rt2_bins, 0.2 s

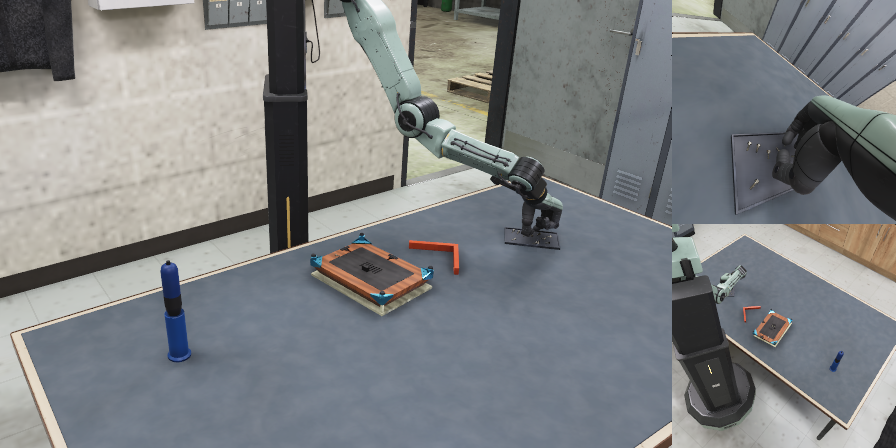R 571 -276 13, 0 7 -100, 82 57 4, 2, tips 22 41 129, 24 71 131, 8 52 89, -14 48 79. Base. Camera -108 -1847 836, 7 89 -44, 100 -7 1

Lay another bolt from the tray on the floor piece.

0 126 130 120 128 128 128 251 128 128 128 128 128 128 128 128 128 128 128 128 128 128 128
